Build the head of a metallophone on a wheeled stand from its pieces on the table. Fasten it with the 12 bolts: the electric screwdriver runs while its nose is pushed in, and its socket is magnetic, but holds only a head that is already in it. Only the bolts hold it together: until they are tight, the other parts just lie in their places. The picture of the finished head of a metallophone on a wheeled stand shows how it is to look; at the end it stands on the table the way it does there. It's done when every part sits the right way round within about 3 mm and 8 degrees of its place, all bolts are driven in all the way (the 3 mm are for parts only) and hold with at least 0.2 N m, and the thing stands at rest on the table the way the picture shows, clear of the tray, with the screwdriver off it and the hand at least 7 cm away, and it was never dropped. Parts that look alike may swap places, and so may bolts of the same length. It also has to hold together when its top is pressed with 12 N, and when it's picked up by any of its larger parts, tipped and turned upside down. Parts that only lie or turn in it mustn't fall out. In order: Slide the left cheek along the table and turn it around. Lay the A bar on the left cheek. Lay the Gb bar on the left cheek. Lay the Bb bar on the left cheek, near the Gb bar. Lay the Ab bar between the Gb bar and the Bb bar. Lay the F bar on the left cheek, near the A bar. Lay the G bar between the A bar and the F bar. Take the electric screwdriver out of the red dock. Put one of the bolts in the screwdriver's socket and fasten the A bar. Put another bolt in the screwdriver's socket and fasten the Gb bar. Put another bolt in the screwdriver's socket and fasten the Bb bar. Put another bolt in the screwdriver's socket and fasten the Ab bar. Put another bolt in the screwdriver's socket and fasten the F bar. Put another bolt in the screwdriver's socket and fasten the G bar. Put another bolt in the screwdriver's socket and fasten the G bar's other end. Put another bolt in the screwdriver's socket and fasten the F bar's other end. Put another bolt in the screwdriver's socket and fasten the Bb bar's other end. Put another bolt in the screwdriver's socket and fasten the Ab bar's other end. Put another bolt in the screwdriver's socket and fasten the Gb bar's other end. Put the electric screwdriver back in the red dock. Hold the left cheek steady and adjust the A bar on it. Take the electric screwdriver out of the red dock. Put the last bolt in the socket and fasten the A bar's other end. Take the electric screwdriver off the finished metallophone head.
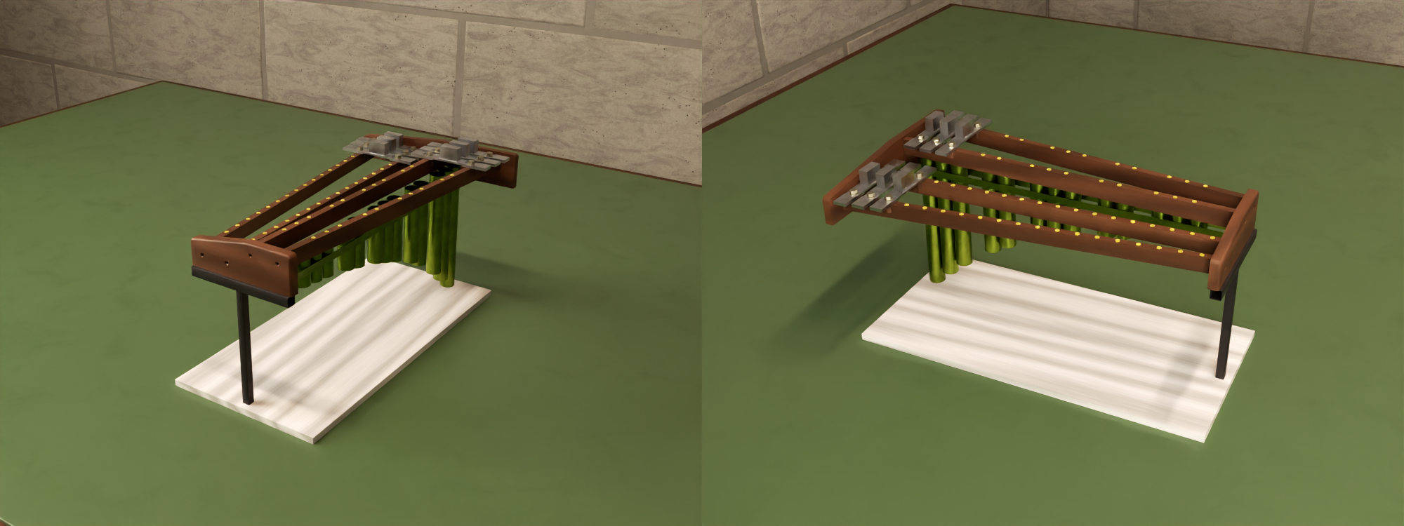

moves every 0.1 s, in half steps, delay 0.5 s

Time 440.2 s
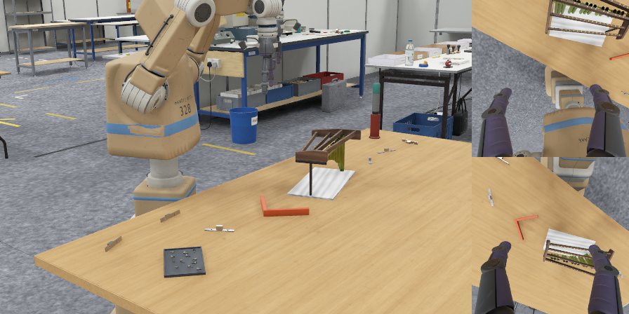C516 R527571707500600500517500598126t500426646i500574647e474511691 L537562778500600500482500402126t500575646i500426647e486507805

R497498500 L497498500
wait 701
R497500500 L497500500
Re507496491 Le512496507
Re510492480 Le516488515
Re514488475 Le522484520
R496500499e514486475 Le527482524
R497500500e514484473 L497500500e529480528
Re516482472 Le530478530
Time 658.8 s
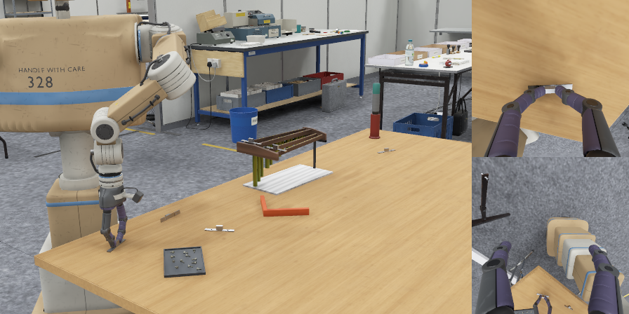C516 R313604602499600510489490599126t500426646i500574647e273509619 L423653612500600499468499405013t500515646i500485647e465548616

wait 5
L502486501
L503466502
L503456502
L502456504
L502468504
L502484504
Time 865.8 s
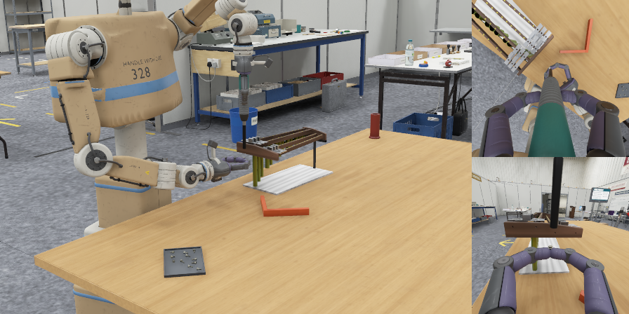C516 R509628703576499565565500424000t500493629i500506630e406606638 L508583701499600500513500401023t500521630i500481630e503489753

L499496502500434500500
L499496502500444500500
L499496502500460500500
L497496500500480500500
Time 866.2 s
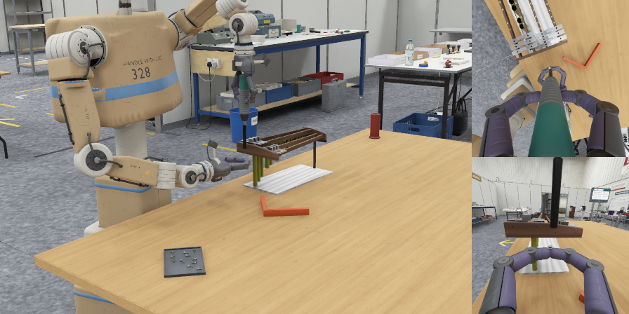C516 R509628703576499565565500424000t500493629i500506630e406606638 L508583701499600499560499420023t500521630i500481630e506492755

hold
hold
hold
hold
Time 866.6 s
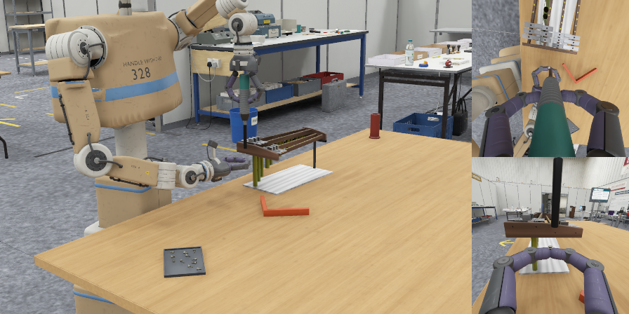C516 R509628703576499565565500424000t500493629i500506630e406606637 L509583701500600498589499454023t500521630i500481630e507493756

hold
hold
hold
hold
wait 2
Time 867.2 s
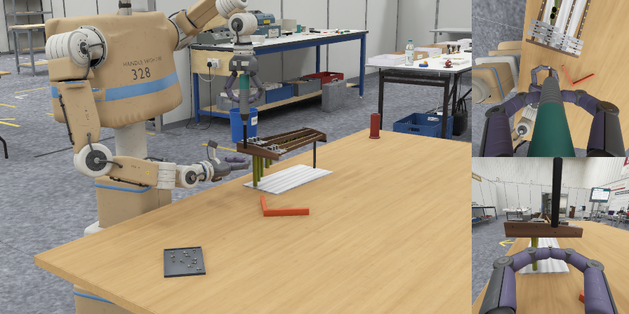C516 R509628703576499565565500424000t500493629i500506630e406606637 L509583701500600498591499458023t500521630i500481630e508494756

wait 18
L498496503500494500500
L499496502500476500500
L499496502500456500500
L499496502500442500500
L498496503500432500500e504506498
L498496503500426500500
L497496500500426500500
L497496500500426500500
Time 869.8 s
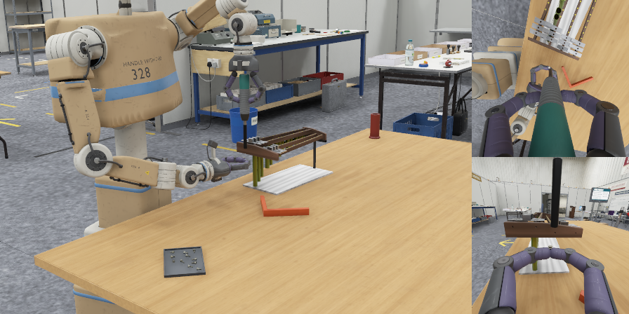C516 R509628703576499565565500424000t500493629i500506630e406606637 L509583701500600498598500479023t500521630i500481630e508494756

L497496500500432500500
L497496500500444500500
L496496502500460500500
L496496502500478500500
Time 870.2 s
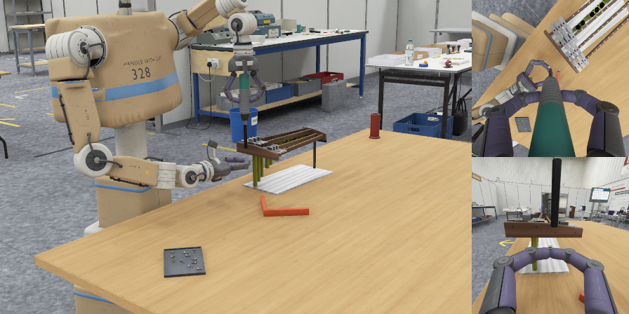C516 R509628703576499565565500424000t500493629i500506630e406606638 L509583702501600498595500532023t500521630i500481630e510496756

hold
hold
hold
hold
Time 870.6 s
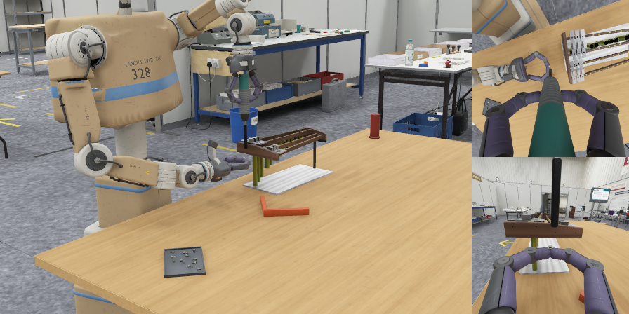C516 R509628703576499565565500424000t500493629i500506630e406606638 L509583702501600498578500562023t500521630i500481630e511498756

hold
hold
hold
hold
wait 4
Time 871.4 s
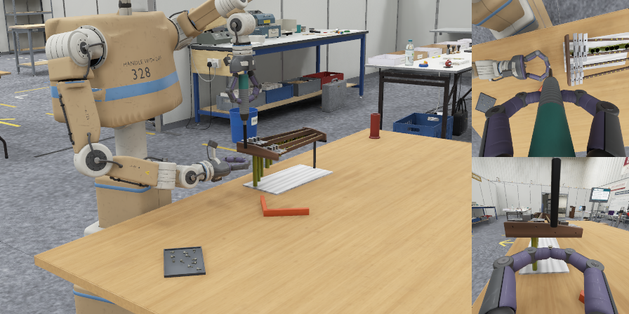C516 R509628703576499565565500424000t500493629i500506630e406606638 L509583702501600499576500565023t500521630i500481630e511498756

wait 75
L494506501
L490520503e504508495
L490528503
L493524502
L496516502
hold
hold
hold
L497496500
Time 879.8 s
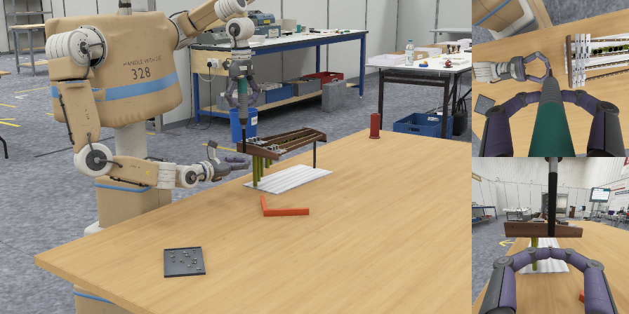C516 R509628703576499565565500424000t500493629i500506630e406606638 L508588702501600499576500565023t500521630i500481630e512501755

hold
hold
hold
hold
hold
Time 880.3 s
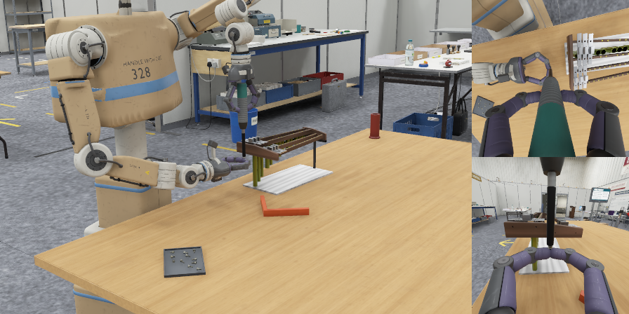C516 R509628703576499565565500424000t500493629i500506630e406606638 L508590702501600499576500565023t500521630i500481630e512501754

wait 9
L499500502
hold
L497500500
L497500500500510500500
L497498500500526500500
L499498502500536500500
L499498502500540500500
L499496502500540500500
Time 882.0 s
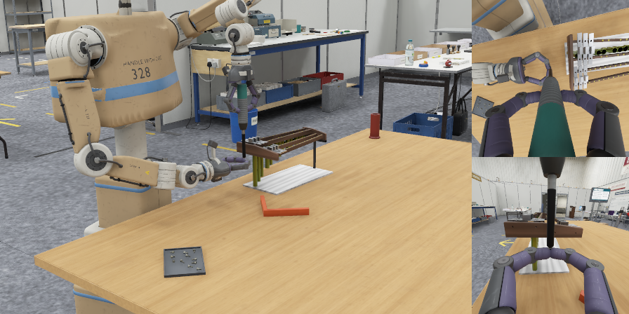C516 R509628703576499565565500424000t500493629i500506630e406606638 L508591702501600499576500565023t500521630i500481630e513502754

L497496500498540499500
L497496500498540499500
L499496502500540500500
L499496502500540500500e494492498
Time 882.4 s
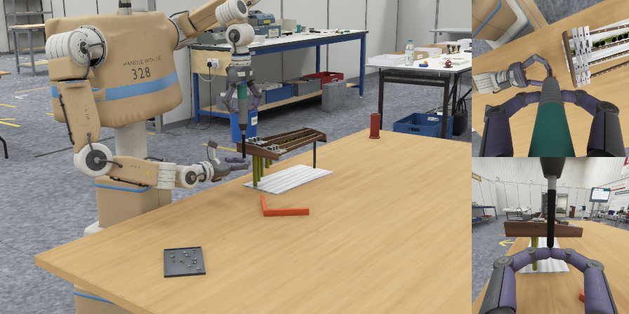C516 R509628703576500565565500424000t500493630i500506630e406606638 L508591702501600499591500542023t500521630i500481630e512502754

Rt500505497 L499496502500540500500
L497496500500540500500
L497496500500540500500
L497496500498540499500
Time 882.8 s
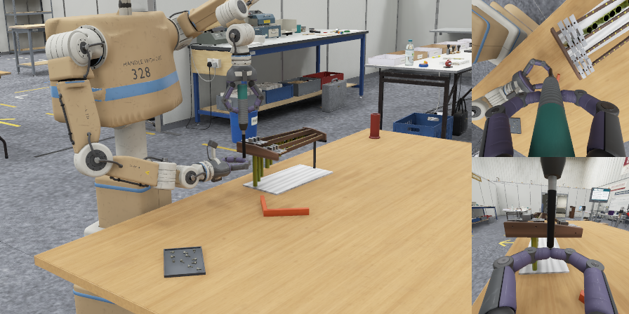C516 R509628703576499565565500424000t500493630i500506630e406606638 L508591702500600498599500514023t500521630i500481630e512501754

L499496502498540499500
L499496502500540500500
L499496502500538500500
L498496499500540500500e492490494
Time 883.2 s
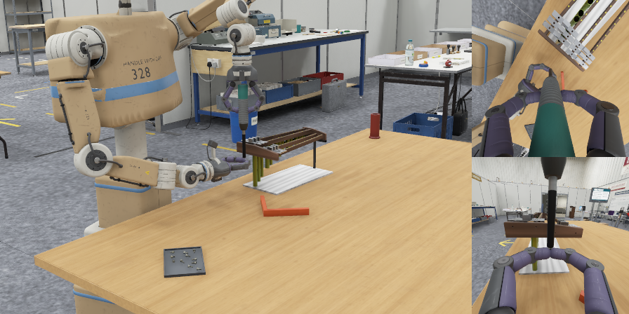C516 R509628703576499565565500424000t500493630i500506630e406606638 L508591702500600498599500488023t500521630i500481630e511499754

L498496499500540500500
L499496502500528500500
L499496502498514499500
hold
